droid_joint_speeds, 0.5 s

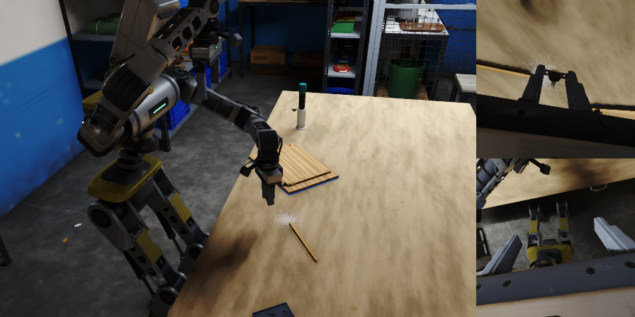R joints 135 23 -83 85 -47 115 -113, 332 -78 492, 0 -1 -100, 13 -99 1, 110. L joints 63 9 -64 81 59 -104 101, 468 10 94, 0 0 -100, -64 77 0, 32. Torso joints 377. Base. Camera 792 -1027 888, -32 80 -51, 93 36 -4

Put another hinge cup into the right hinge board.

[0.00, 0.02, 0.00, 0.01, 0.00, 0.01, 0.01, 0.00, 0.01, -0.04, 0.00, -0.04, 0.00, 0.00, -0.01, 0.79, 0.000, 0.000, 0.000, 0.523]
